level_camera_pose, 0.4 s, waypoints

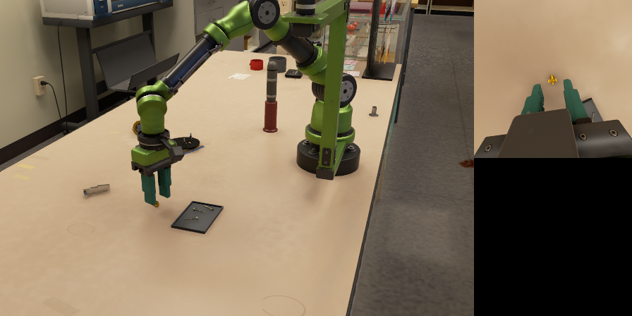R -179 542 999, 0 100 0, 63 0 78, 34. Camera 576, 0 41 91, 100 0 0
R455635500500600500563500578034

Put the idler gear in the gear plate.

R455640500500600500563500578028
